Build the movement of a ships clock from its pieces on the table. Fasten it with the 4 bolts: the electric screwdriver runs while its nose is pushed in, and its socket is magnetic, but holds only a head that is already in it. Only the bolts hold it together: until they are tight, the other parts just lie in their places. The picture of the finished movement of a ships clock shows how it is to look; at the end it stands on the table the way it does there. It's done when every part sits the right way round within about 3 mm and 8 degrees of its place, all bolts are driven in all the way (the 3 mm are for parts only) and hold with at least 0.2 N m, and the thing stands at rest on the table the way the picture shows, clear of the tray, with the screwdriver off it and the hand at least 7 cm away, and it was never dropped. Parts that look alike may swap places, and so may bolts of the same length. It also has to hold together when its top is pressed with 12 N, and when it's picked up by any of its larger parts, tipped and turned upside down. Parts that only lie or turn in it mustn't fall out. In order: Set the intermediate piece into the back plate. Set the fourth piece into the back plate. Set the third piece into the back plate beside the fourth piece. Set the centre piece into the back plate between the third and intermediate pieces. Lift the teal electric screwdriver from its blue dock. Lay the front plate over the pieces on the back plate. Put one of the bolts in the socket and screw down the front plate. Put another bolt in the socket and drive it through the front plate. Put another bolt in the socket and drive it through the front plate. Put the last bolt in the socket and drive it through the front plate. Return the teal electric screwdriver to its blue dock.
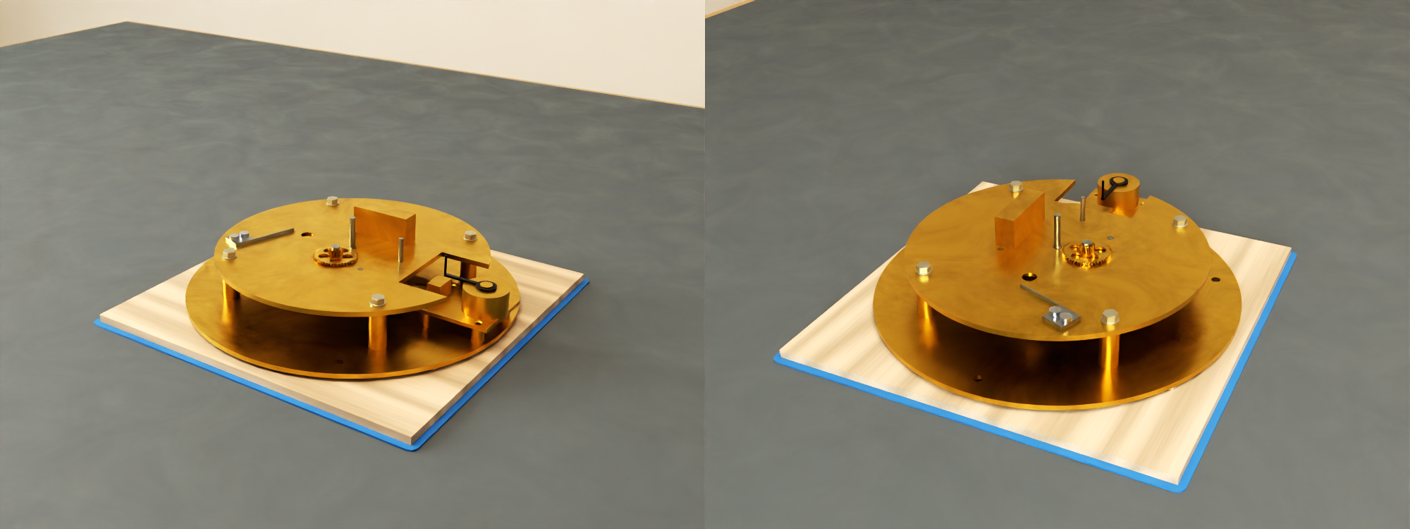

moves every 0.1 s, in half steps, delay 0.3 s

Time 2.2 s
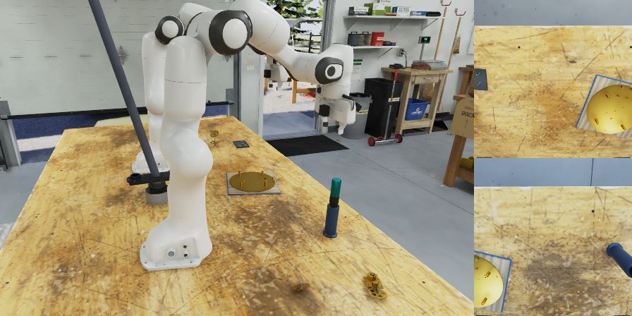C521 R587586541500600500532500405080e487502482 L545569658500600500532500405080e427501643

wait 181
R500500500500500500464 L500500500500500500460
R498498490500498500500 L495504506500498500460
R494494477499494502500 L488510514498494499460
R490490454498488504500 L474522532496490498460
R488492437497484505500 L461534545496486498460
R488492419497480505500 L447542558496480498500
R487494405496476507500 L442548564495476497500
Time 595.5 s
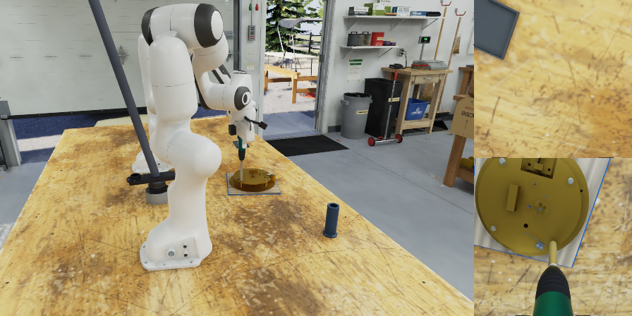C521 R505613574503600501532500405029e464499482 L504624681500600500562500422059e420499647

hold
R499508497
hold
hold
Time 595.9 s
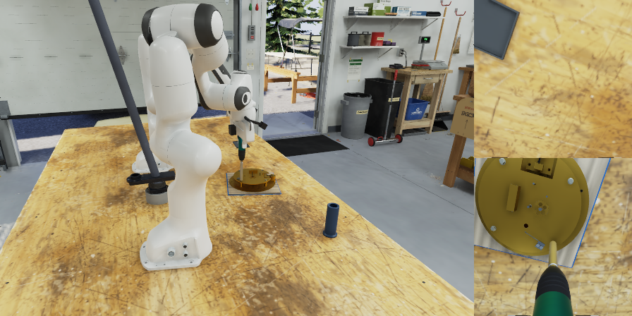C521 R505613574503600501532500405029e464499482 L504624681500600500562500422059e420499647

hold
R499508497
R499510497
hold
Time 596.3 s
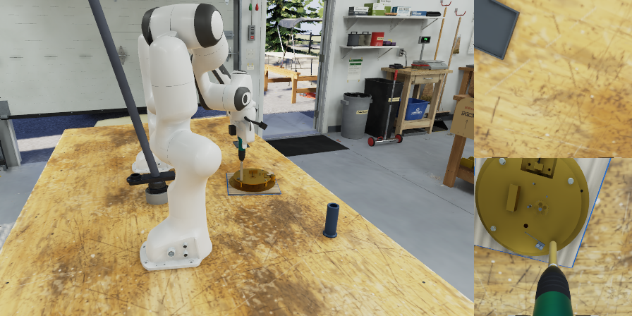C521 R505614574503600501532500405029e464499482 L504624681500600500562500422059e420499647

R499510497
hold
hold
R499510497
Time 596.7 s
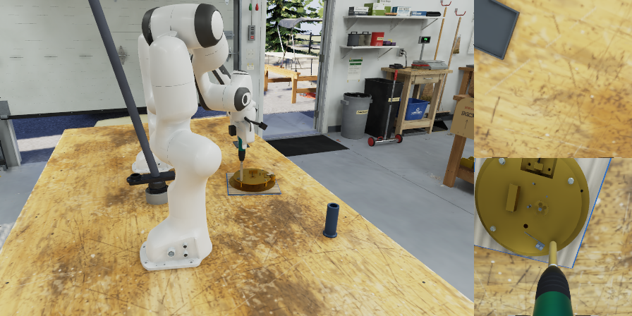C521 R505614574503600502532501405029e465499483 L504624681500600500562500422059e420499647

hold
hold
hold
R501510498
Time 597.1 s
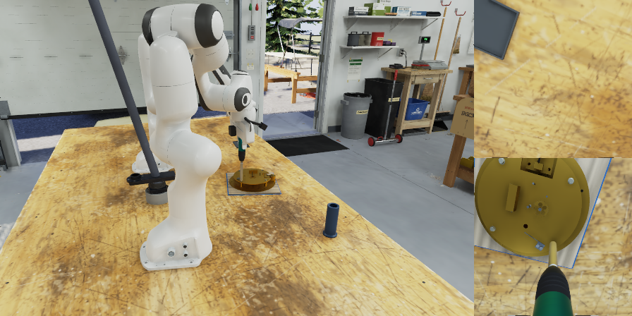C521 R506614574503600502532501405029e465499483 L504624681500600500562500422059e420499647

hold
hold
R499508497
hold
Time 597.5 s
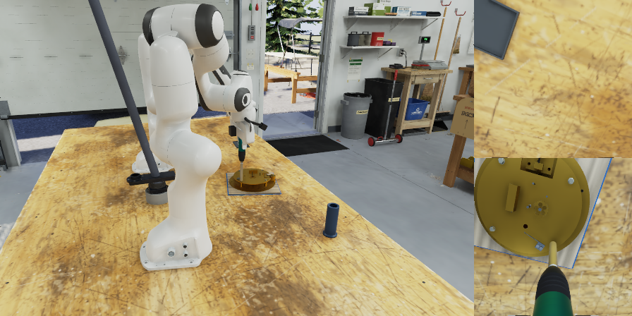C521 R506615574502600501532501405029e465499483 L504624681500600500562500422059e420499647

hold
hold
hold
hold
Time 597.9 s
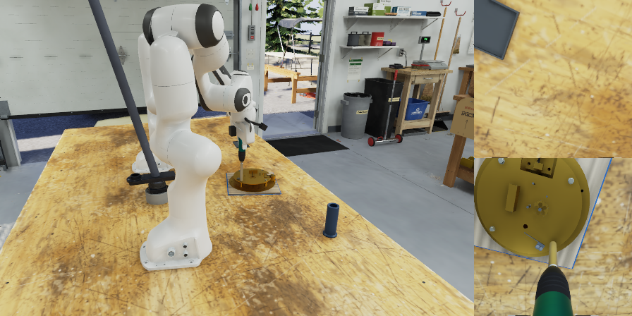C521 R506615574503600501532501405029e465499483 L504624681500600500562500422059e420499647

hold
hold
hold
hold
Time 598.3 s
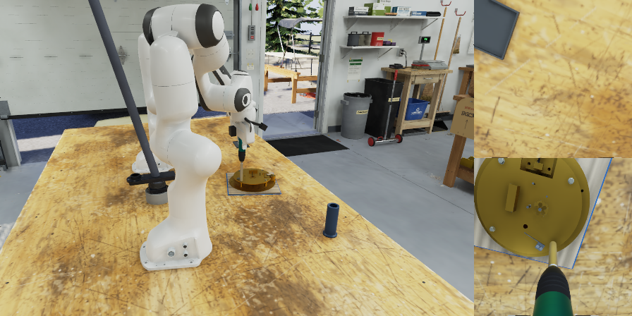C521 R506615574503600501532501405029e465499483 L504624681500600500562500422059e420499647

hold
hold
hold
hold
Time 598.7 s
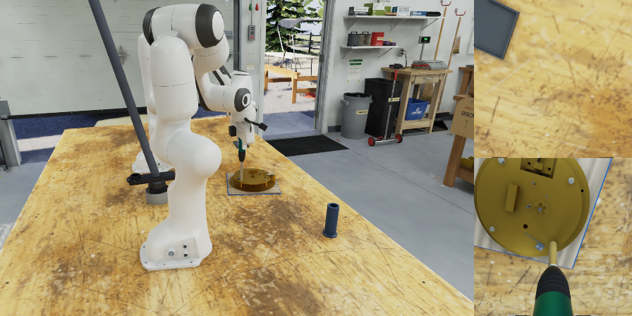C521 R506615574502600502533501405029e465499483 L504624681500600500562500422059e420499647

hold
hold
hold
hold
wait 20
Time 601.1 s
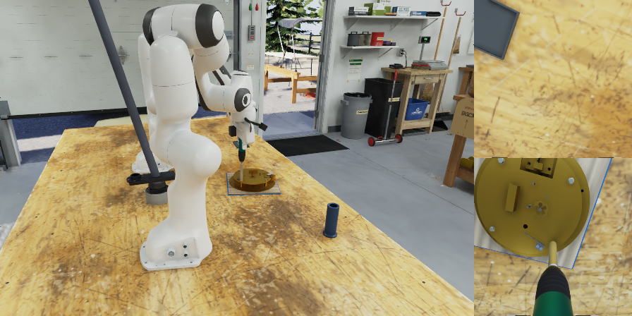C521 R506615574502600501532501405029e465499483 L504624681500600500562500422059e420499647

hold
hold
hold
hold
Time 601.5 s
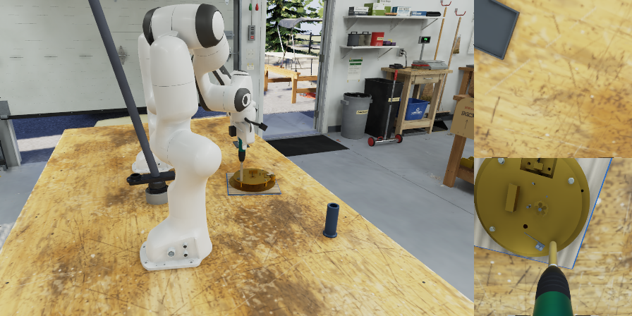C521 R506615574502600501532501405029e465499483 L504624681500600500562500422059e420499647

hold
hold
hold
hold
hold
hold
hold
hold
hold
hold
hold
hold
hold
hold
hold
hold
hold
hold
hold
hold
hold
hold
hold
hold
hold
R501508498
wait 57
R499504497
R499500497
R499496497
R501496498
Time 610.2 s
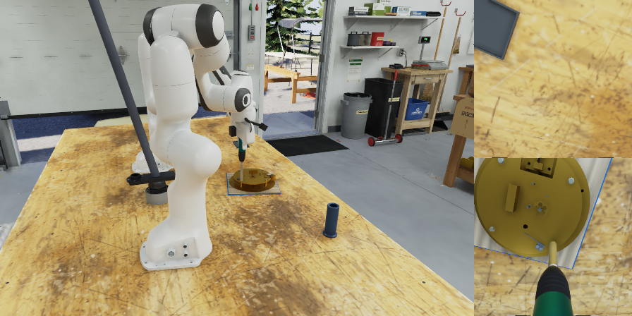C521 R506615574502600501532501405029e465499483 L504624681500600500562500422059e420499647

R501496498
hold
hold
hold
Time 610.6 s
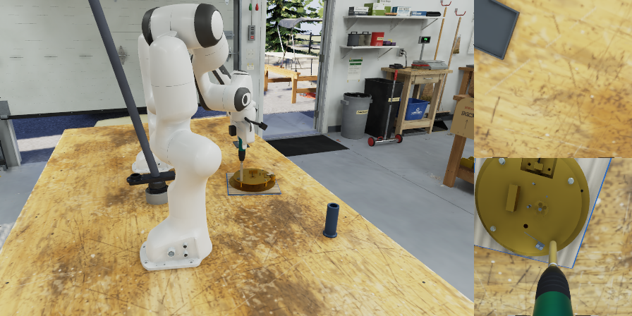C521 R506614574502600502532501405029e465499482 L504624681500600500562500422059e420499647

R500498500
R500500500
R500504500
R499508497
R499510497
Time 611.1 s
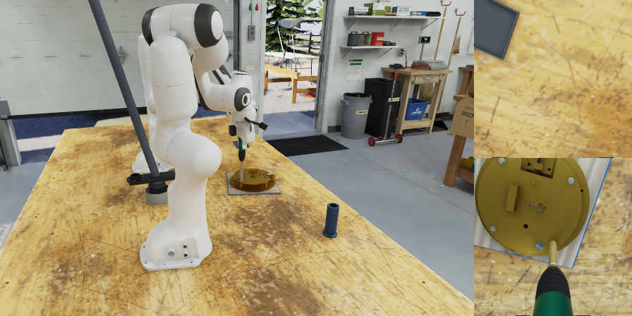C521 R506614574503600502532501405029e465499482 L504624681500600500562500422059e420499647

R499510497
R501510498
R501510498
hold
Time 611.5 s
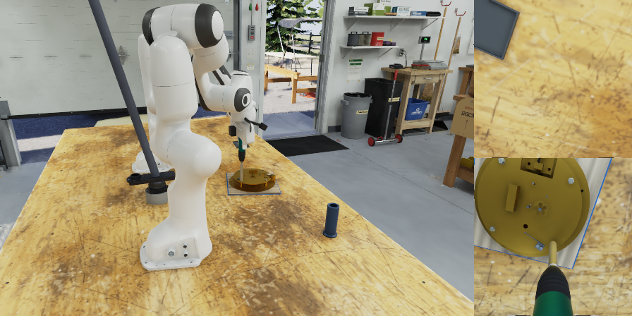C521 R506615574503600502533501405029e465499483 L504624681500600500562500422059e420499647

hold
hold
hold
hold
